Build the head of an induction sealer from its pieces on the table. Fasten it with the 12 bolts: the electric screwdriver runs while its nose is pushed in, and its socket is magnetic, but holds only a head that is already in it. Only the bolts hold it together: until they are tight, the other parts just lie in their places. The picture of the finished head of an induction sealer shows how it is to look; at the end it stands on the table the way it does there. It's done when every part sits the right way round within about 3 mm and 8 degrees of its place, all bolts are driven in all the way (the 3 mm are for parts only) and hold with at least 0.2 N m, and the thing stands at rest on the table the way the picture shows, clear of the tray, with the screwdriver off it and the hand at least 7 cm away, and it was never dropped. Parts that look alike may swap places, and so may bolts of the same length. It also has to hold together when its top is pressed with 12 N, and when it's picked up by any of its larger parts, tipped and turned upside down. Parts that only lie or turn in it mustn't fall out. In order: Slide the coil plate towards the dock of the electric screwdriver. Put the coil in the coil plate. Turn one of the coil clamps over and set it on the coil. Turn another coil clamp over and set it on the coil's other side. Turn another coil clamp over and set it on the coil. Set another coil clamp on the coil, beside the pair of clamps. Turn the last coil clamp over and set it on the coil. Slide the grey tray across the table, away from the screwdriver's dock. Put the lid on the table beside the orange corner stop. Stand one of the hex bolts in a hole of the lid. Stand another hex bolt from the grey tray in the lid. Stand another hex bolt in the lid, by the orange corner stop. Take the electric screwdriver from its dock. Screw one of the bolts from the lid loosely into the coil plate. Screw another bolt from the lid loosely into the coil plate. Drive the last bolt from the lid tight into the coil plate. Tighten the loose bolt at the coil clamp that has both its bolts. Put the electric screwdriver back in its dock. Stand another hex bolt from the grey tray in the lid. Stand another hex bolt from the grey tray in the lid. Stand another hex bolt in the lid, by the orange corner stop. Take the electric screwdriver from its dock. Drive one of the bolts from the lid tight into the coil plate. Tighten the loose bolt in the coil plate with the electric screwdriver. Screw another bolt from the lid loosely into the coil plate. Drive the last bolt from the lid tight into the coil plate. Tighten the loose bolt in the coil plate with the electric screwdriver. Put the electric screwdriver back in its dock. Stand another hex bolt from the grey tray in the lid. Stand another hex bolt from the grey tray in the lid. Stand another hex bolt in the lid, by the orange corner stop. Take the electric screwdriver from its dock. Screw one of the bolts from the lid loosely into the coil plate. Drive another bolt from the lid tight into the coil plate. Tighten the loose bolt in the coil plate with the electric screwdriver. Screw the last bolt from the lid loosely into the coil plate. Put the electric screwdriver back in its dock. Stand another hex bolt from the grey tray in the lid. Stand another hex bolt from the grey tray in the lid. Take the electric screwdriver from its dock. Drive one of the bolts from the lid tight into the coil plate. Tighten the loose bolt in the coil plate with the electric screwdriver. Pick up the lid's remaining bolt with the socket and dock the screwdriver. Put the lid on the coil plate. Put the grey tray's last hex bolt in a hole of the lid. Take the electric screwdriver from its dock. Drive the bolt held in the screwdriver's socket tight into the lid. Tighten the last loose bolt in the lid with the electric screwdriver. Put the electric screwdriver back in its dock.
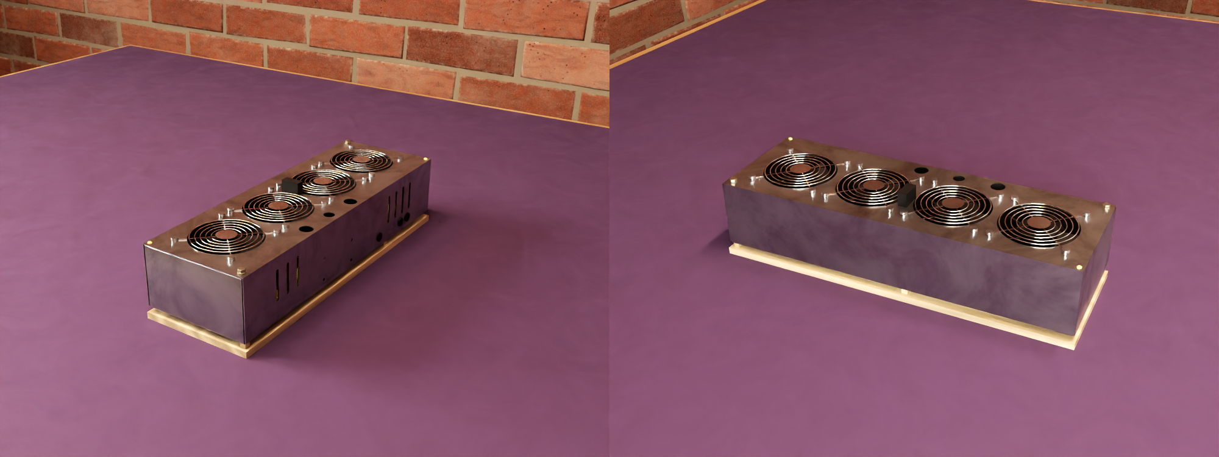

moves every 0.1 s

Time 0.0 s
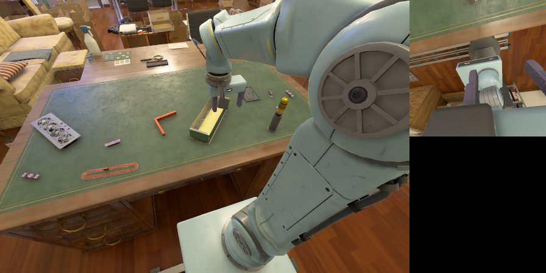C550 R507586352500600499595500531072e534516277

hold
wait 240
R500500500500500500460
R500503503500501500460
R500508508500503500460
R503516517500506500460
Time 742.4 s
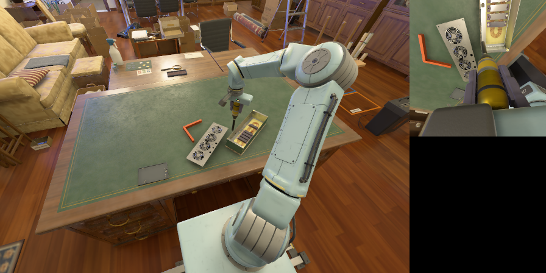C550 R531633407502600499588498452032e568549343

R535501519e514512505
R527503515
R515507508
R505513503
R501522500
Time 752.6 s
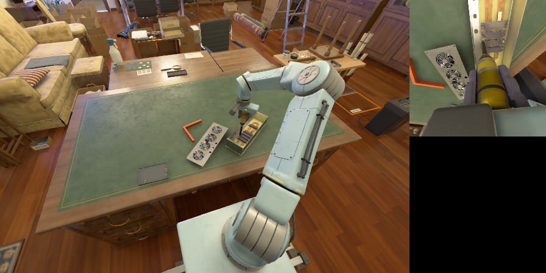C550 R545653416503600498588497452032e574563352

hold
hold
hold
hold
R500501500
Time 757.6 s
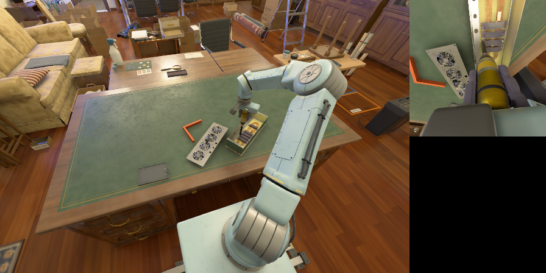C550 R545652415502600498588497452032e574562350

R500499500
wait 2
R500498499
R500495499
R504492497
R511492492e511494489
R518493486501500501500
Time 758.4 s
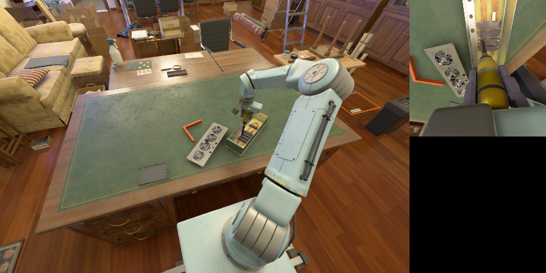C550 R548650413502600499588497452032e576560348

R522495481
R522497481501500501500
R517498486
R512498491
R505499496
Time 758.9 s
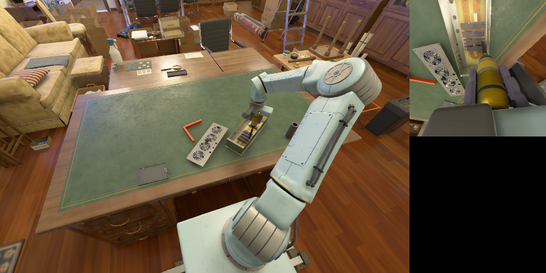C550 R558648405500600500588500452032e583556340

hold
hold
hold
hold
hold
R500499500
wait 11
R501501500
R501504499
R501506499
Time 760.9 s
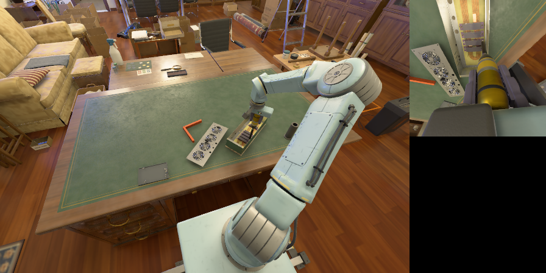C550 R558649405500600500588500452032e583556340

R501506500
R501505501
R501503501
R500502500
hold
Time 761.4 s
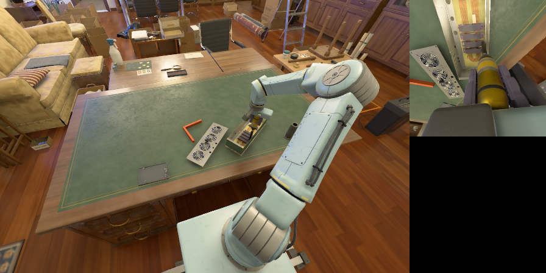C550 R558652405501600500588500452032e583558341

hold
hold
hold
hold
hold
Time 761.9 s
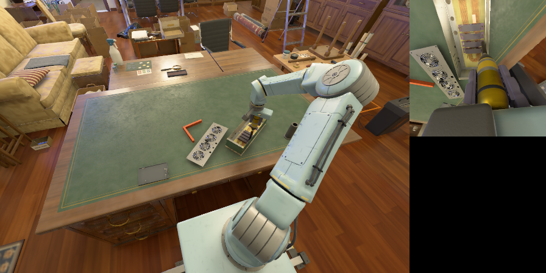C550 R558652405501600500588499452032e583557341

R499500499
R497501497
R498500498
R501500503
R500500503
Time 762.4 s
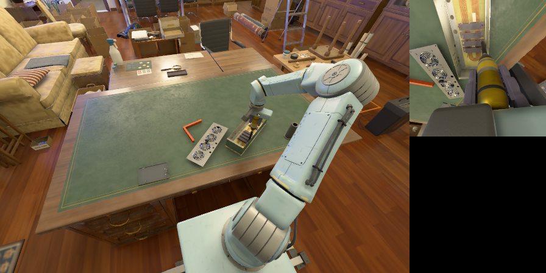C550 R558652405501600500588499452032e583557341

R497501499
R497500498
R499500502
R501500503
R501500501
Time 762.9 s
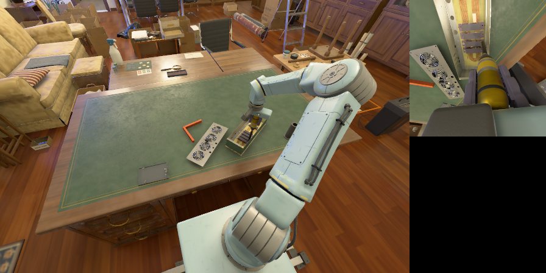C550 R558652406501600499588499452032e582558341

R500500499
hold
hold
hold
hold
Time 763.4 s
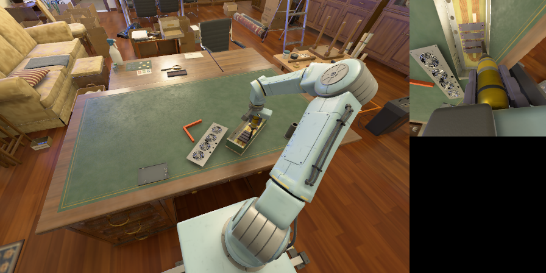C550 R558652405501600500588499452032e583557341

hold
hold
hold
R500503500
R500505500e505505501
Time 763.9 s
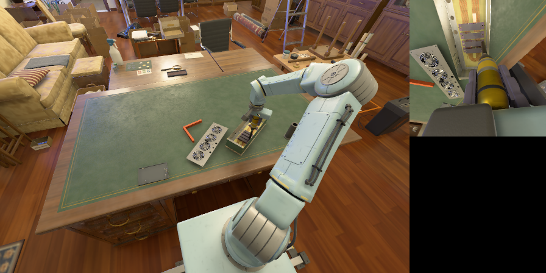C550 R558652405501600500588499452032e583557341

R500505500
R500505500
hold
hold
hold
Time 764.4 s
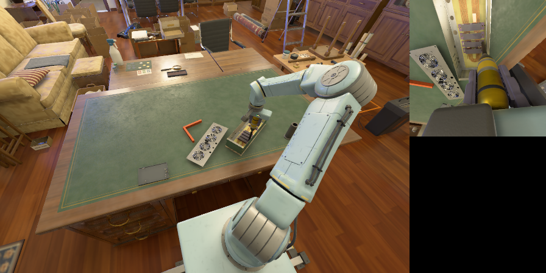C550 R558653405501600500588499452032e584558341

R501503501
hold
R501503500
hold
hold
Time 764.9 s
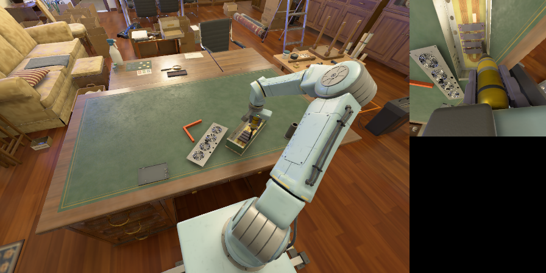C550 R558653405501600500588499452032e584559342

R501503499
hold
hold
R500503501
hold
